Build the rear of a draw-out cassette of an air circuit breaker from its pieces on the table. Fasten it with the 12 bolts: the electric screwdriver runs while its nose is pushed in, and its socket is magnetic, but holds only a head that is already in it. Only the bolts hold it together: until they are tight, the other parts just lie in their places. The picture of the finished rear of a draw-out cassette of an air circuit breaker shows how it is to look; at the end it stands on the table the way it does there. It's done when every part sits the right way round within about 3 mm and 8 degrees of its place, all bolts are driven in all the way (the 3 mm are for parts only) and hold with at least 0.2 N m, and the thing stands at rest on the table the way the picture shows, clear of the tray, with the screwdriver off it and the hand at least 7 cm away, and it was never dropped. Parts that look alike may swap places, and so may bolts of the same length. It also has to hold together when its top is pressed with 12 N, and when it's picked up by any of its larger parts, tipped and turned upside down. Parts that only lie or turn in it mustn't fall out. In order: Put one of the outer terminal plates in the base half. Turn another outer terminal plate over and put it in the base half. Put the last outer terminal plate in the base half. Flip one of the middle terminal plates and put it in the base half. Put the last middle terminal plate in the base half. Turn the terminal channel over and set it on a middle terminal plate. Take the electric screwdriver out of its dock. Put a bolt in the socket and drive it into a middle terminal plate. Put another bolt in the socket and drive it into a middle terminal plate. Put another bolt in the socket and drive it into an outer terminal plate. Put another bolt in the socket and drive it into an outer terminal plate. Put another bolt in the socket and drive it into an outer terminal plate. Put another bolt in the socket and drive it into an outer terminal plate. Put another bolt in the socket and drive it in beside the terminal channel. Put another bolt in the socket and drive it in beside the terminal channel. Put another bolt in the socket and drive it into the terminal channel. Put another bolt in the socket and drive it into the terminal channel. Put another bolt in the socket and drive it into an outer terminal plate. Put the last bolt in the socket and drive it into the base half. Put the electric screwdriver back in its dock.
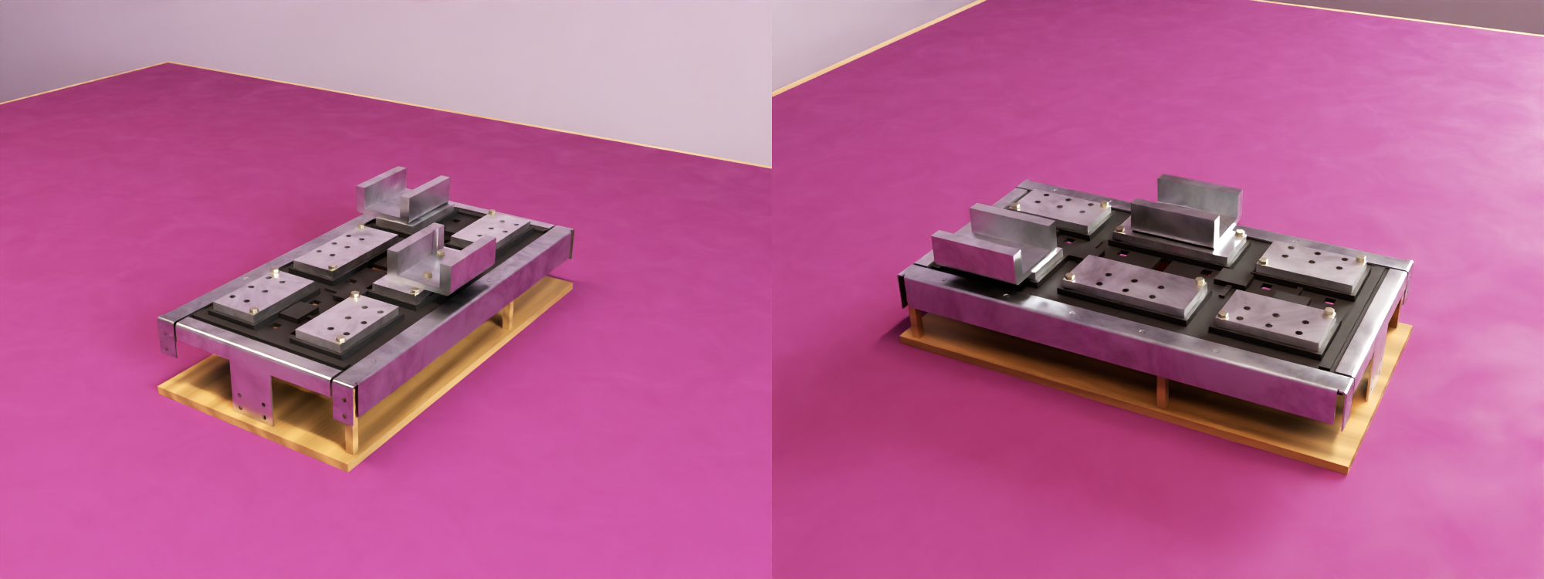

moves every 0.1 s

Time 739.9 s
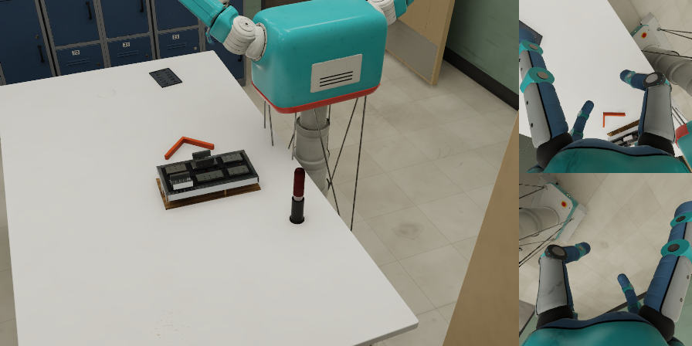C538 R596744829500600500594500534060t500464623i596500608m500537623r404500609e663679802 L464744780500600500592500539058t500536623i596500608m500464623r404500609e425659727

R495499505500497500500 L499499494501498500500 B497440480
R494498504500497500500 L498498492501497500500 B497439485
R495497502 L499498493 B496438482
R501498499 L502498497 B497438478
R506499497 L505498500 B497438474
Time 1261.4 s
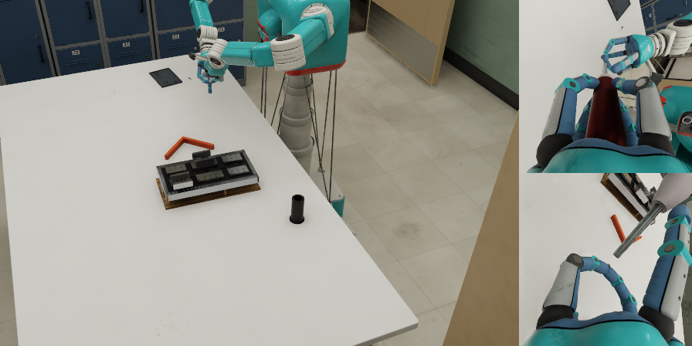C538 R453774748507557418400500491000t500496611i592500612m500504612r406500611e438726862 L459749725483570570447434553026t500521622i520500622m500481622r481500622e521690644

R500499502i496500503r503500502 Lt502471481i460507468m510531479r530508480
R500500502i495500503r503500502 Lt502471481i460507468m510531479r530508480
R500500502i498500502r505500504 Lt502471481i460507468m510531479r530508480
R501500502i497500502m500495496r505500504 Lt502471481i460507468m510531479r530508480
R501499502i497500502r506500504 Lt502471481i460507468m510531479r530508480
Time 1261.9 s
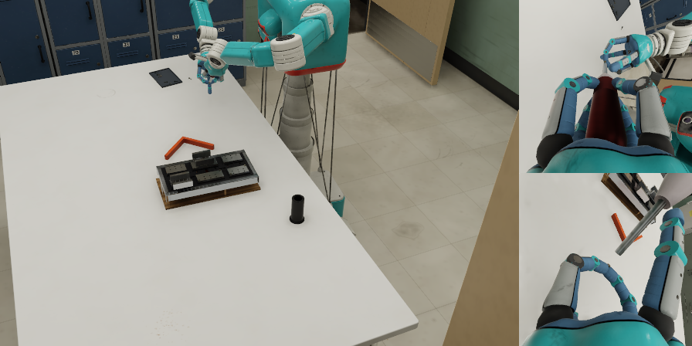C538 R452775749507557418400500491000t500496612i588500615m500504612r411500615e438726863 L459749725483570570447434553026t500521622i520500622m500481622r481500622e521690644

Ri498500501r503500502 Lt502471481i460507468m510531479r530508480
Ri498500501 Lt502471481i460507468m510531479r530508480
Rr501500501 Lt502471481i460507468m510531479r530508480
Lt502471481i460507468m510531479r530508480
Ri499500501r501500500 Lt502471481i460507468m510531479r530508480
Rr499500499 Lt502471481i460507468m510531479r530508480
Rr499500499 Lt502471481i460507468m510531479r530508480
Rr501500500 Lt502471481i460507468m510531479r530508480
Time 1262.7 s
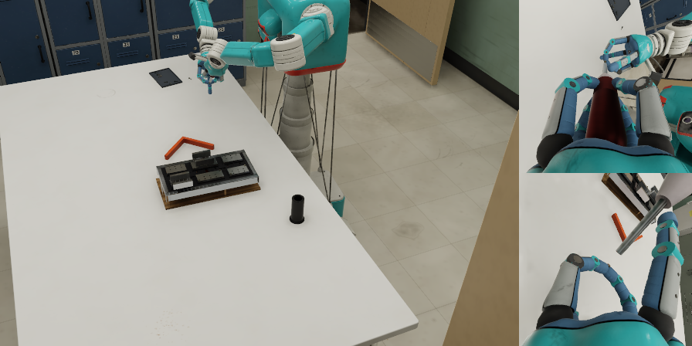C538 R452775750507557418400500491000t500496612i584500618m500504612r416500617e438726863 L459749725483570570447434553026t500521622i520500622m500481622r481500622e521690644

Lt502471481i460507468m510531479r530508480
Lt502471481i460507468m510531479r530508480
Lt502471481i460507468m510531479r530508480
Ri500500499 Lt502471481i460507468m510531479r530508480
Lt502471481i460507468m510531479r530508480
Lt502471481i460507468m510531479r530508480
Ri501500500 Lt502471481i460507468m510531479r530508480
Lt502471481i460507468m510531479r530508480
Lt502471481i460507468m510531479r530508480
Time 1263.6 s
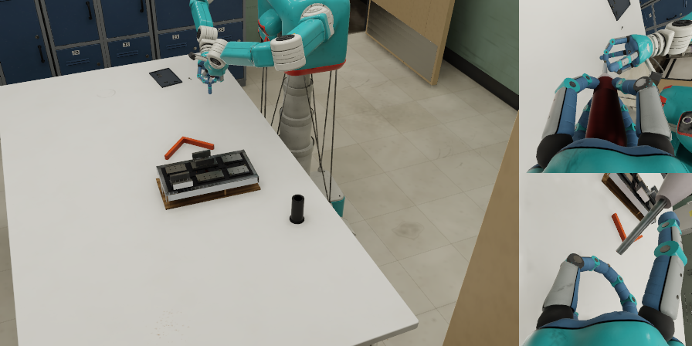C538 R452775750507557418400500491000t500496612i585500617m500504612r417500617e438726863 L459749725483570570447434553026t500521622i520500622m500481622r481500622e521690644

Lt502471481i460507468m510531479r530508480
Lt502471481i460507468m510531479r530508480
Lt502471481i460507468m510531479r530508480
Lt502471481i460507468m510531479r530508480
Lt502471481i460507468m510531479r530508480
Lt502471481i460507468m510532479r530508480
Lt502471481i460507468m510532479r530508480
Lt502471481i460507468m510531479r530508480
Lt502471481i460507468m510531479r530508480
Lt502471481i460507468m510531479r530508480
Lt502471481i460507468m510531479r530508480
Lt502471481i460507468m510531479r530508480
Lt502471481i460507468m510531479r530508480
Lt502471481i460507468m510531479r530508480
Lt502471481i460507468m510531479r530508480
Lt502471481i460507467m510531479r530508480
Lt502471481i460507467m510531479r530508480
Lt502471481i460507468m510531479r530508480
Lt502471481i460507468m510531479r530508480
Lt502471481i460507468m510531479r530508480
Lt502471481i460507467m510531479r530508480
Lt502471481i460507467m510531479r530508480
Lt502471481i460507468m510531479r530508480
Lt502471481i460507468m510531479r530508480
Lt502471481i460507468m510531479r530508480
Lt502471481i460507467m510531479r530508480
Lt502471481i460507467m510531479r530508480
Lt502471481i460507468m510531479r530508480
Lt502471481i460507468m510531479r530508480
Lt502471481i460507468m510531479r530508480
Lt502471481i460507467m510531479r530508480
Lt502471481i460507467m510531479r530508480
Lt502471481i460507468m510531479r530508480
Lt502471481i460507468m510531479r530508480
Lt502471481i460507467m510531479r530508480
Lt502471481i460507467m510531479r530508480
Lt502471481i460507467m510531479r530508480
Lt502471481i460507468m510532479r530508480
Lt502471481i460507468m510532479r530508480
Lt502471481i460507468m510531479r530508480
Lt502471481i460507467m510531479r530508480
Lt502471481i460507467m510531479r530508480
Lt502471481i460507467m510532479r530508480
Lt502471481i460507468m510532479r530508480
Lt502471481i460507468m510531479r530508480
Lt502471481i460507467m510531479r530508480
Lt502471481i460507467m510531479r530508480
Lt502471481i460507467m510532479r530508480
Lt502471481i460507468m510532479r530508480
Lt502471481i460507468m510532479r530508480
Lt502471481i460507467m510531479r530508480
Lt502471481i460507467m510531479r530508480
Lt502471481i460507468m510532479r530508480
Lt502471481i460507468m510532479r530508480
Lt502471481i460507468m510532479r530508480
Lt502471481i460507467m510531479r530508480
Lt502471481i460507467m510532479r530508480
Lt502471481i460507467m510532479r530508480
Lt502471481i460507468m510532479r530508480
Lt502471481i460507468m510532479r530508480
Lt502471481i460507467m510532479r530508480
Lt502471481i460507467m510532479r530508480
Lt502471481i460507467m510532479r530508480
Lt502471481i460507467m510532479r530508480
Lt502471481i460507467m510532479r530508480
Lt502471481i460507467m510532479r530508480
Lt502471481i460507467m510532479r530508480
Lt502471481i460507467m510532479r530508480
Lt502471481i460507467m510532479r530508480
Lt502471481i460507467m510532479r530508480
Lt502471481i460507467m510532479r530508480
Lt502471481i460507467m510532479r530508480
Lt502471481i460507467m510532479r530508480
Lt502471481i460507467m510532479r530508480
Lt502471481i460507467m510532479r530508480
Lt502471481i460507468m510532479r530508480
Lt502471481i460507468m510532479r530508480
Lt502471481i460507467m510532479r530508480
Lt502471481i460507467m510532479r530508480
Lt502471481i460507467m510532479r530508480
Lt502471481i460507467m510532479r530508480
Lt502471481i460507467m510532479r530508480
Lt502471481i460507467m510532479r530508480
Lt502471481i460507468m510532479r530508480
Lt502471481i460507468m510532479r530508480
Lt502471481i460507467m510532479r530508480
Lt502471481i460507467m510532479r530508480
Lt502471481i460507467m510532479r530508480
Lt502471481i460507468m510532479r530508480
Lt502471481i460507468m510532479r530508480
Lt502471481i460507467m510532479r530508480
Lt502471481i460507467m510532479r530508480
Lt502471481i460507468m510532479r530508480
Lt502471481i460507468m510532479r530508480
Lt502471481i460507468m510532479r530508480
Lt502471481i460507467m510532479r530508480
Lt502471481i460507467m510532479r530508480
Lt502471481i460507468m510532479r530508480
Lt502471481i460507468m510532479r530508480
Lt502471481i460507468m510532479r530508480
Lt502471481i460507467m510532479r530508480
Lt502471481i460507467m510532479r530508480
Lt502471481i460507468m510532479r530508480
Lt502471481i460507468m510532479r530508480
Lt502471481i460507468m510532479r530508480
Lt502471481i460507468m510532479r530508480
Lt502471481i460507468m510532479r530508480
Lt502471481i460507468m510532479r530508480
Lt502471481i460507468m510532479r530508480
Lt502471481i460507468m510532479r530508480
Lt502471481i460507468m510532479r530508480
Lt502471481i460507468m510532479r530508480
Lt502471481i460507468m510532479r530508480
Lt502471481i460507468m510532479r530508480
Lt502471481i460507468m510532479r530508480
Lt502471481i460507468m510532479r530508480
Lt502471481i460507468m510532479r530508480
Lt502471481i460507468m510532479r530508480
Lt502471481i460507468m510532479r530508480
Lt502471481i460507468m510532479r530508480
Lt502471481i460507468m510532479r530508480
Lt502471481i460507468m510532479r530508480
Lt502471481i460507468m510532479r530508480
Lt502471481i460507468m510532479r530508480
Lt502471481i460507468m510532479r530508480
Lt502471481i460507468m510532479r530508480
Lt502471481i460507468m510532479r530508480
Lt502471481i460507468m510532479r530508480
Lt502471481i460507467m510532478r530508480
Lt502471481i460507467m510532478r530508480
Lt502471481i460507468m510532479r530508480
Lt502471481i460507468m510532479r530508480
L501497500t502471481i460507468m510532479r530508480
L501496498t502471481i460507467m510532478r530508480
R499499502501501500500 L501494496t502471481i460507467m510532478r530508480
R498499504502501499500 L502492495t502471481i460507468m510532479r530508480
R495498508503502498500 L503490494t502471481i460507468m510532479r530508480
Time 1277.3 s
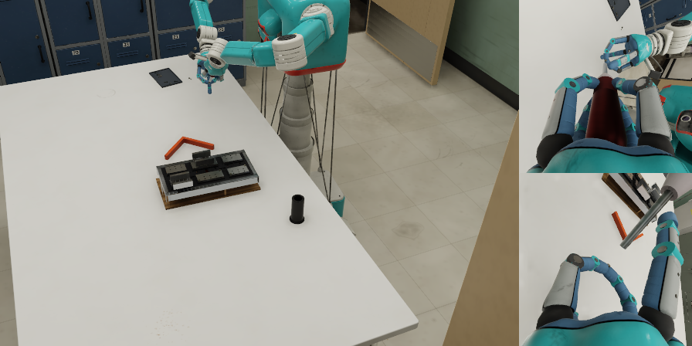C538 R452775750507558419400500492000t500496612i584500618m500504612r417500617e438725863 L459748724483570570447434553026t500521622i520500622m500481622r481500622e523689643

R491497512505504496500 L503490493t502471481i460507468m510532479r530508480
R489498516507505494500 L502491494t502471481i460507467m510532478r530508480
R487499519509506494500e495476507 L502493496t502471481i460507467m510532478r530508480
R486499521509506494500 L502495498t502471481i460507467m510532478r530508480
R486498522509507493500 Lt502471481i460507468m510532479r530508480
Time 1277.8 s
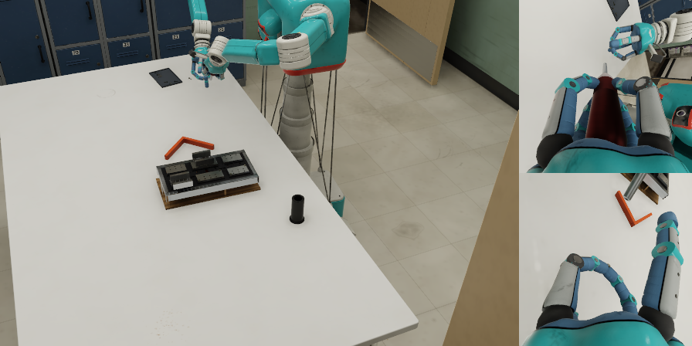C538 R445775759506568427401511502000t500496612i584500618m500504612r417500617e436715867 L460745721483570570447434553026t500521622i520500622m500481622r481500622e526688642

R485498522509507493500 L501497500t502471481i460507468m510532479r530508480
R484499522510507494500 Lt502471481i460507467m510532478r530508480
R484499521510508495500 Lt502471481i460507467m510532478r530508480
R485499521510508495500 Lt502471481i460507467m510532478r530508480
R485500521509508495500 Lt502471481i460507468m510532479r530508480
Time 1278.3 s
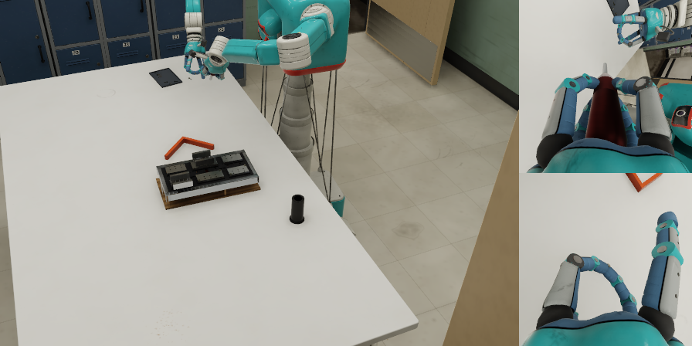C538 R436776772505579439404521519000t500496612i584500618m500504612r417500617e436706871 L460745721483570570447434553026t500521622i520500622m500481622r481500622e526688642

R485501521509508495500e501488505 Lt502471481i460507468m510532479r530508480
R485502521509508495500 Lt502471481i460507467m510532478r530508480
R485503521509509496500 Lt502471481i460507467m510532478r530508480
R486505521510509496500 Lt502471481i460507467m510532478r530508480
R485504521510509496500 Lt502471481i460507468m510532479r530508480
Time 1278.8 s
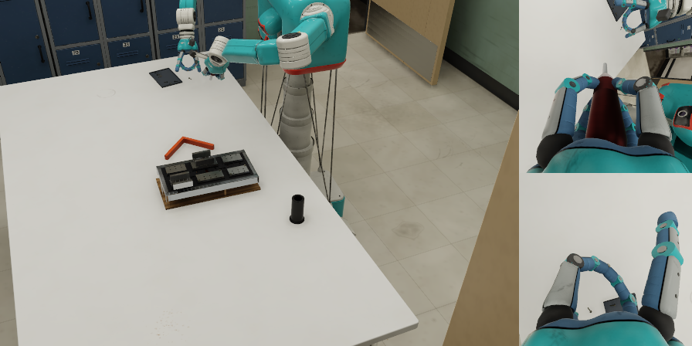C538 R428779784503588453411524539000t500496612i584500618m500504612r417500617e437702874 L460745721483570570447434553026t500521622i520500622m500481622r481500622e526688642

R485505521509509496500 Lt502471481i460507468m510532479r530508480
R486506522509510497500 Lt502471481i460507467m510532478r530508480
R486507522509510497500 Lt502471481i460507467m510532478r530508480
R485509521509509498500 Lt502471481i460507467m510532478r530508480
R485511521509509498500 Lt502471481i460507467m510532478r530508480
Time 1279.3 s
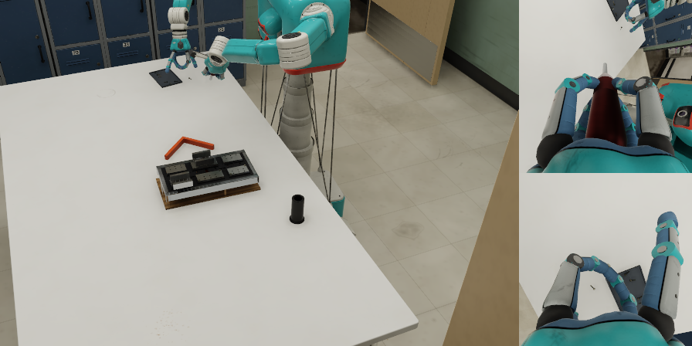C538 R419783796502595468421521558000t500496612i584500618m500504612r417500617e437701875 L460745721483570570447434553026t500521622i520500622m500481622r481500622e526687642

R485512520509510498500 Lt502471481i460507467m510532478r530508480
R485512520509510499500 Lt502471481i460507467m510532478r530508480
R486513520509510499500 Lt502471481i460507467m510532478r530508480
R487513519508509499500e498501494 Lt502471481i460507467m510532478r530508480
R489512517507508499500 Lt502471481i460507467m510532478r530508480
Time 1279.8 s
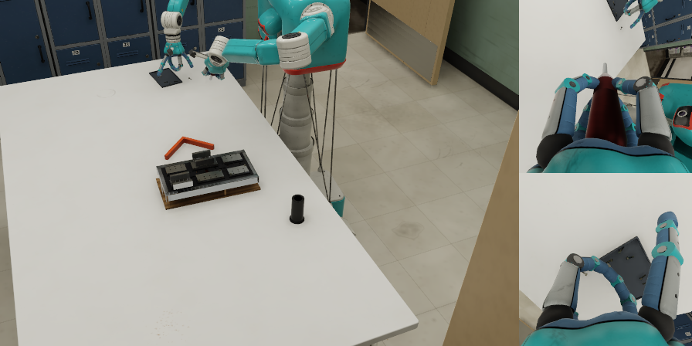C538 R411792807501599484434513574000t500496612i584500618m500504612r417500617e436702873 L460745721483570570447434553026t500521622i520500622m500481622r481500622e526688642

R490510514506507500500 Lt502471481i460507467m510532478r530508480
R492509512505506500500 Lt502471481i460507467m510532478r530508480
R494508511504505501500 Lt502471481i460507467m510532478r530508480
R495508509504504501500 Lt502471481i460507467m510532478r530508480
R495508508503503500500 Lt502471481i460507467m510532478r530508480
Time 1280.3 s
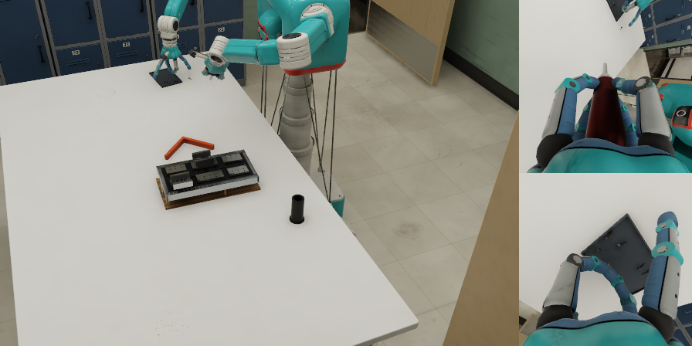C538 R406798814500600493442506581000t500496612i584500618m500504612r417500617e436705871 L460744721483570570447434553026t500521622i520500622m500481622r481500622e526688642

R495507508503504500500 Lt502471481i460507467m510532478r530508480
R495506509503504500500 Lt502471481i460507467m510532478r530508480
R496506508503503500500 Lt502471481i460507467m510532478r530508480
R496507507503503501500 Lt502471481i460507467m510532478r530508480
R496507506502503501500 Lt502471481i460507467m510532478r530508480
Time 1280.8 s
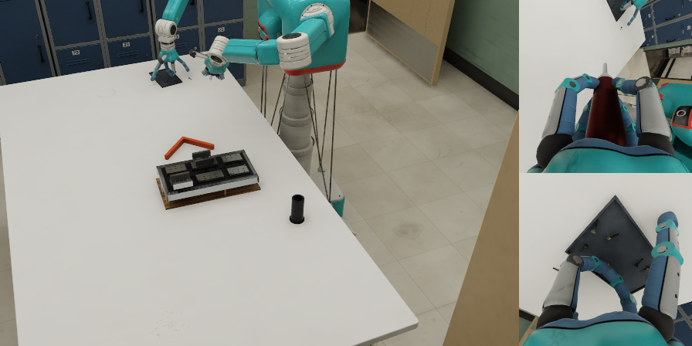C538 R403803818500600499448501585000t500496612i584500618m500504612r417500617e436707869 L460745721483570570447434553026t500521622i520500622m500481622r481500622e526688642

R498506504501502500500 Lt502471481i460507467m510532478r530508480
R500505502 Lt502471481i460507467m510532478r530508480
R500504501 Lt502471481i460507467m510532478r530508480
R501502500 Lt502471481i460507467m510532478r530508480
R501500500 Lt502471481i460507467m510532478r530508480
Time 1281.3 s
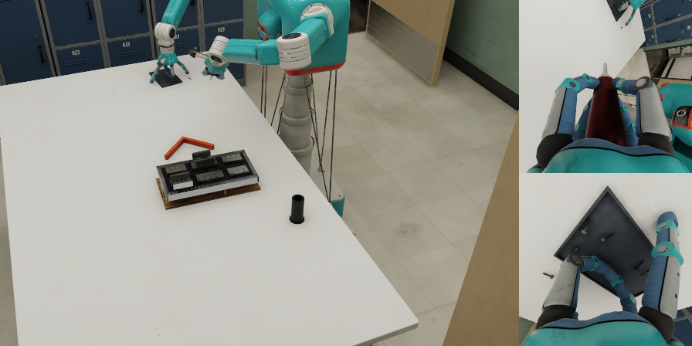C538 R403806819500600500449500586000t500496612i584500618m500504612r417500617e436710868 L460745721483570570447434553026t500521622i520500622m500481622r481500622e526688642

Lt502471481i460507467m510532478r530508480
Lt502471481i460507467m510532478r530508480
Lt502471481i460507467m510532478r530508480
Lt502471481i460507467m510532478r530508480
Lt502471481i460507467m510532478r530508480
Lt502471481i460507467m510532478r530508480
Rm500495497r501500501 Lt502471481i460507467m510532478r530508480
Rt500501499m500498499r499500500 Lt502471481i460507467m510532478r530508480
Rt500499500m500501500r500500499 Lt502471481i460507467m510532478r530508480
Rt500498500m500502500r500500499 Lt502471481i460507467m510532478r530508480
Rt500497500m500504500r501500500 Lt502471481i460507467m510532478r530508480
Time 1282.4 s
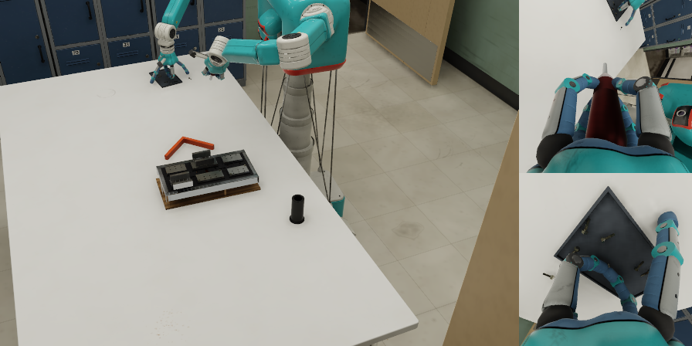C538 R403806819500600500449500586000t500495612i584500618m500505612r417500617e436710868 L460745721483570570447434553026t500521622i520500622m500481622r481500622e526688642

Rt500495500m500505500r500500501 Lt502471481i460507467m510532478r530508480
Rt500492500i504500497m500508500r496500498 Lt502471481i460507467m510532478r530508480
Rt500494500i508500494r494500497 Lt502471481i460507467m510532478r530508480
Ri511500492r491500494 Lt502471481i460507467m510532478r530508480
Rm500502500r492500494 Lt502471481i460507467m510532478r530508480
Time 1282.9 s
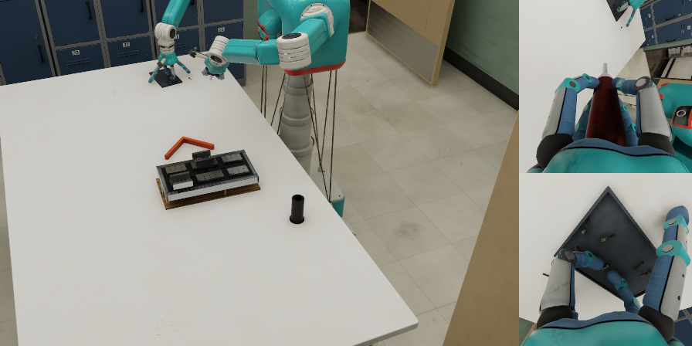C538 R403806819500600500449500586013t500487612i593500611m500513612r409500613e436710868 L460745721483570570447434553026t500521622i520500622m500481622r481500622e526688642

Rr494500495 Lt502471481i460507467m510532478r530508480
Lt502471481i460507467m510532478r530508480
Ri501500499r497500498 Lt502471481i460507467m510532478r530508480
Lt502471481i460507467m510532478r530508480
Lt502471481i460507467m510532478r530508480
Lt502471481i460507467m510532478r530508480
Lt502471481i460507467m510532478r530508480
Lt502471481i460507467m510532478r530508480
Lt502471481i460507467m510532478r530508480
R501497500 Lt502471481i460507467m510532478r530508480
R501496500 Lt502471481i460507467m510532478r530508480
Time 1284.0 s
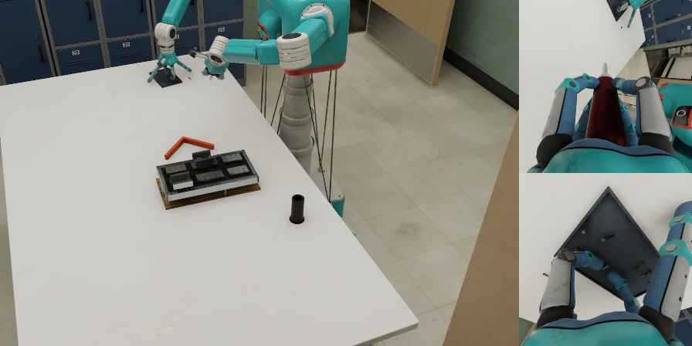C538 R403806819500600500449500586013t500487612i596500609m500513612r404500609e436710868 L460745721483570570447434553026t500521622i520500622m500481622r481500622e526688642

R500493500 Lt502471481i460507467m510532478r530508480
R500490500 Lt502471481i460507467m510532478r530508480
R501484500 Lt502471481i460507467m510532478r530508480
R501479500 Lt502471481i460507467m510532478r530508480
R501478501 Lt502471481i460507467m510532478r530508480
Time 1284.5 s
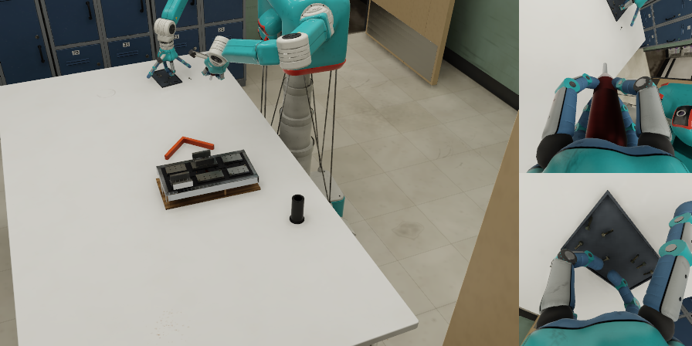C538 R403800819500600500449500586013t500487612i596500609m500513612r404500609e436706870 L460745721483570570447434553026t500521622i520500622m500481622r481500622e526688642

R501478500 Lt502471481i460507467m510532478r530508480
R501482500 Lt502471481i460507467m510532478r530508480
R501488500 Lt502471481i460507467m510532478r530508480
R501493500 Lt502471481i460507467m510532478r530508480
Lt502471481i460507467m510532478r530508480
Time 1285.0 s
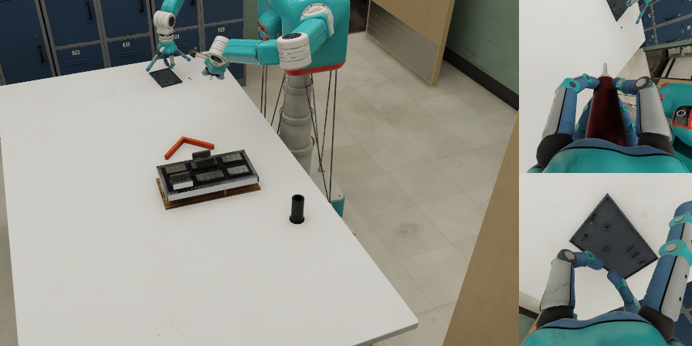C538 R403793819500600500449500586013t500487612i596500609m500513612r404500609e436702872 L460745721483570570447434553026t500521622i520500622m500481622r481500622e526688642

Lt502471481i460507467m510532478r530508480
Lt502471481i460507467m510532478r530508480
Lt502471481i460507467m510532478r530508480
Lt502471481i460507467m510532478r530508480
Lt502471481i460507467m510532478r530508480
Lt502471481i460507467m510532478r530508480
Lt502471481i460507467m510532478r530508480
Lt502471481i460507467m510532478r530508480
Lt502471481i460507467m510532478r530508480
Lt502471481i460507467m510532478r530508480
Lt502471481i460507467m510532478r530508480
Lt502471481i460507467m510532478r530508480
Lt502471481i460507467m510532478r530508480
Lt502471481i460507467m510532478r530508480
Lt502471481i460507467m510532478r530508480
Lt502471481i460507467m510532478r530508480
Lt502471481i460507467m510532478r530508480
Lt502471481i460507467m510532478r530508480
Lt502471481i460507467m510532478r530508480
Lt502471481i460507467m510532478r530508480
Lt502471481i460507467m510532478r530508480
Lt502471481i460507467m510532478r530508480
Lt502471481i460507467m510532478r530508480
Lt502471481i460507467m510532478r530508480
Lt502471481i460507467m510532478r530508480
Lt502471481i460507467m510532478r530508480
Lt502471481i460507467m510532478r530508480
Lt502471481i460507467m510532478r530508480
Lt502471481i460507467m510532478r530508480
Lt502471481i460507467m510532478r530508480
Lt502471481i460507467m510532478r530508480
Lt502471481i460507467m510532478r530508480
Lt502471481i460507467m510532478r530508480
Lt502471481i460507467m510532478r530508480
Lt502471481i460507467m510532478r530508480
Lt502471481i460507467m510532478r530508480
Lt502471481i460507467m510532478r530508480
Lt502471481i460507467m510532478r530508480
Lt502471481i460507467m510532478r530508480
Lt502471481i460507467m510532478r530508480
Lt502471481i460507467m510532478r530508480
Lt502471481i460507467m510532478r530508480
Lt502471481i460507467m510532478r530508480
Lt502471481i460507467m510532478r530508480
Lt502471481i460507467m510532478r530508480
Lt502471481i460507467m510532478r530508480
Lt502471481i460507467m510532478r530508480
Lt502471481i460507467m510532478r530508480
Lt502471481i460507467m510532478r530508480
Lt502471481i460507467m510532478r530508480
Lt502471481i460507467m510532478r530508480
Lt502471481i460507467m510532478r530508480
Lt502471481i460507467m510532478r530508480
Lt502471481i460507467m510532478r530508480
Lt502471481i460507467m510532478r530508480
Lt502471481i460507467m510532478r530508480
Lt502471481i460507467m510532478r530508480
Lt502471481i460507467m510532478r530508480
Lt502471481i460507467m510532478r530508480
Lt502471481i460507467m510532478r530508480
Lt502471481i460507467m510532478r530508480
Lt502471481i460507467m510532478r530508480
Lt502471481i460507467m510532478r530508480
Lt502471481i460507467m510532478r530508480
Lt502471481i460507467m510532478r530508480
Lt502471481i460507467m510532478r530508480
Lt502471481i460507467m510532478r530508480
Lt502471481i460507467m510532478r530508480
Lt502471481i460507467m510532478r530508480
Lt502471481i460507467m510532478r530508480
Lt502471481i460507467m510532478r530508480
Lt502471481i460507467m510532478r530508480
Lt502471481i460507467m510532478r530508480
Lt502471481i460507467m510532478r530508480
Lt502471481i460507467m510532478r530508480
Lt502471481i460507467m510532478r530508480
Lt502471481i460507467m510532478r530508480
Lt502471481i460507467m510532478r530508480
Lt502471481i460507467m510532478r530508480
Lt502471481i460507467m510532478r530508480
Lt502471481i460507467m510532478r530508480
Lt502471481i460507467m510532478r530508480
Lt502471481i460507467m510532478r530508480
Lt502471481i460507467m510532478r530508480
Lt502471481i460507467m510532478r530508480
Lt502471481i460507467m510532478r530508480
Lt502471481i460507467m510532478r530508480
Lt502471481i460507467m510532478r530508480
Lt502471481i460507467m510532478r530508480
Lt502471481i460507467m510532478r530508480
Lt502471481i460507467m510532478r530508480
Lt502471481i460507467m510532478r530508480
Lt502471481i460507467m510532478r530508480
Lt502471481i460507467m510532478r530508480
Lt502471481i460507467m510532478r530508480
Lt502471481i460507467m510532478r530508480
Lt502471481i460507467m510532478r530508480
Lt502471481i460507467m510532478r530508480
Lt502471481i460507467m510532478r530508480
Lt502471481i460507467m510532478r530508480
Lt502471481i460507467m510532478r530508480
Lt502471481i460507467m510532478r530508480
Lt502471481i460507467m510532478r530508480
Lt502471481i460507467m510532478r530508480
Lt502471481i460507467m510532478r530508480
Lt502471481i460507467m510532478r530508480
Lt502471481i460507467m510532478r529508480
Lt502471481i460507467m510532478r529508480
Lt502471481i460507467m510532478r530508480
Lt502471481i460507467m510532478r530508480
Lt502471481i460507467m510532478r530508480
Lt502471481i460507467m510532478r529508480
Lt502471481i460507467m510532478r529508480
Lt502471481i460507467m510532478r530508480
Lt502471481i460507467m510532478r530508480
Lt502471481i460507467m510532478r529508480
Lt502471481i460507467m510532478r529508480
Lt502471481i460507467m510532478r529508480
Lt502471481i460507467m510532478r530508480
Lt502471481i460507467m510532478r530508480
R501501501 Lt502471481i460507467m510532478r529508480
R501504501 Lt502471481i460507467m510532478r529508480
R502508501 Lt502471481i460507467m510532478r529508480
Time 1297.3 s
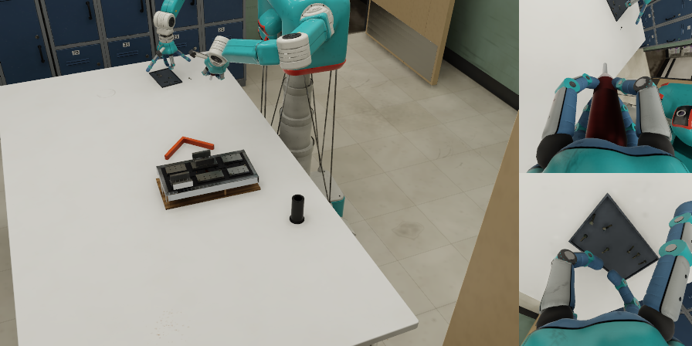C538 R403794819500600500449500586013t500487612i596500609m500513612r404500609e436702872 L460745721483570570447434553026t500521622i520500622m500481622r481500622e526688642

R502511501501501500500 Lt502471481i460507467m510532478r529508480
R502515501 Lt502471481i460507467m510532478r529508480
R503516501500501500500 Lt502471481i460507467m510532478r529508480
R503515502 Lt502471481i460507467m510532478r529508480
R501512502 Lt502471481i460507467m510532478r529508480
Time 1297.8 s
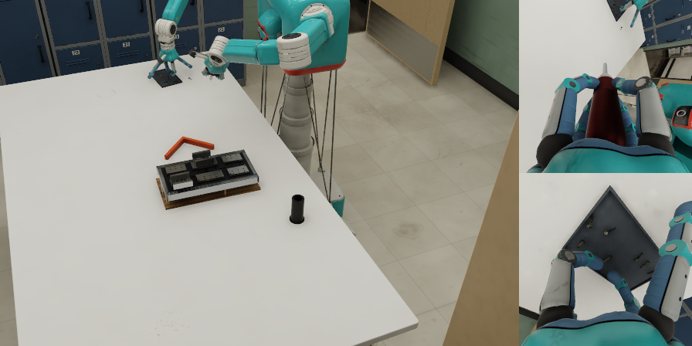C538 R404803820500600500451500587013t500487612i596500609m500513612r404500609e436708870 L460745721483570570447434553026t500521622i520500622m500481622r481500622e526688642

R501509501 Lt502471481i460507467m510532478r529508480
R501506500 Lt502471481i460507467m510532478r529508480
R500502500 Lt502471481i460507467m510532478r529508480
R500500500 Lt502471481i460507467m510532478r529508480
R501499500 Lt502471481i460507467m510532478r529508480
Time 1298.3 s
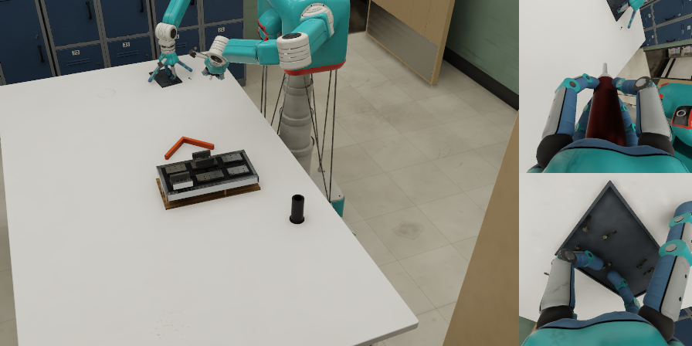C538 R403806820500600500451500587013t500487612i596500609m500513612r404500609e436710869 L460745721483570570447434553026t500521622i520500622m500481622r481500622e526688642

Lt502471481i460507467m510532478r529508480
Lt502471481i460507467m510532478r529508480
R501498500 Lt502471481i460507467m510532478r529508480
Lt502471481i460507467m510532478r529508480
Lt502471481i460507467m510532478r529508480
Lt502471481i460507467m510532478r529508480
Lt502471481i460507467m510532478r529508480
R501499500 Lt502471481i460507467m510532478r529508480
R501501500 Lt502471481i460507467m510532478r529508480
Lt502471481i460507467m510532478r529508480
R501502501 Lt502471481i460507467m510532478r529508480
Lt502471481i460507467m510532478r529508480
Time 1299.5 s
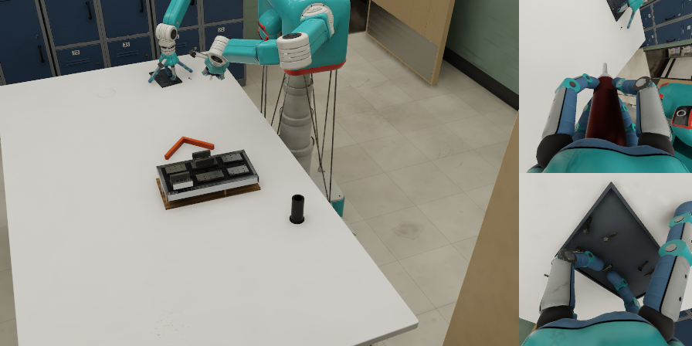C538 R404807820500600500451500587012t500488611i596500609m500513611r404500609e436711869 L460744721483570570447434553026t500521622i520500622m500481622r481500622e526688642

Lt502471481i460507467m510532478r529508480
Lt502471481i460507467m510532478r529508480
Lt502471481i460507467m510532478r529508480
Rt500499501 Lt502471481i460507467m510532478r529508480
Rm500501501 Lt502471481i460507467m510532478r529508480
Lt502471481i460507467m510532478r529508480
Lt502471481i460507467m510532478r529508480
Lt502471481i460507467m510532478r529508480
Lt502471481i460507467m510532478r529508480
Rt500498502m500502502 Lt502471481i460507467m510532478r529508480
Lt502471481i460507467m510532478r529508480
Lt502471481i460507467m510532478r529508480
Lt502471481i460507467m510532478r529508480
Lt502471481i460507467m510532478r529508480
Lt502471481i460507467m510532478r529508480
Lt502471481i460507467m510532478r529508480
Lt502471481i460507467m510532478r529508480
Rt500498503 Lt502471481i460507467m510532478r529508480
Rm500503503 Lt502471481i460507467m510532478r529508480
Lt502471481i460507467m510532478r529508480
Rt500497503 Lt502471481i460507467m510532478r529508480
Lt502471481i460507467m510532478r529508480
Lt502471481i460507467m510532478r529508480
Lt502471481i460507467m510532478r529508480
Lt502471481i460507467m510532478r529508480
Rt500496502 Lt502471481i460507467m510532478r529508480
Lt502471481i460507467m510532478r529508480
Lt502471481i460507467m510532478r529508480
Lt502471481i460507467m510532478r529508480
Rt500497503 Lt502471481i460507467m510532478r529508480
Rm500504503 Lt502471481i460507467m510532478r529508480
Lt502471481i460507467m510532478r529508480
Rt500502502m500498502 Lt502471481i460507467m510532478r529508480
R501501501t500504501m500496501 Lt502471481i460507467m510532478r529508480
Rt500505500m500495500 Lt502471481i460507467m510532478r529508480
R501501501t500505500m500494500 Lt502471481i460507467m510532478r529508480
Rt500505500m500495500 Lt502471481i460507467m510532478r529508480
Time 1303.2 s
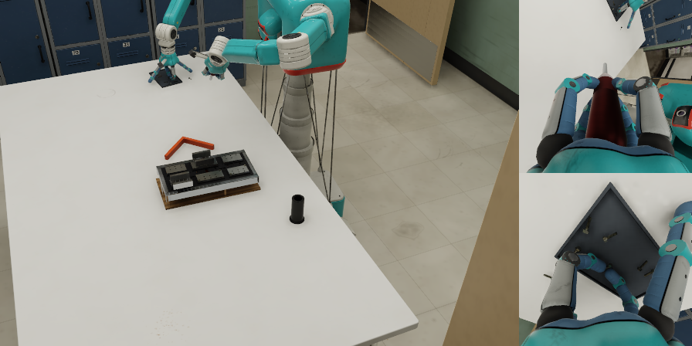C538 R403807820500600500451500587002t500492611i596500609m500508611r404500609e436711869 L460745721483570570447434553026t500521622i520500622m500481622r481500622e526688642

Rt500505500m500495500 Lt502471481i460507467m510532478r529508480
Rt500503498m500495497 Lt502471481i460507467m510532478r529508480
Ri498500502m500495495r502500501 Lt502471481i460507467m510532478r529508480
Ri497500503r502500502 Lt502471481i460507467m510532478r529508480
Rm500496497r503500503e502507504 Lt502471481i460507467m510532478r529508480
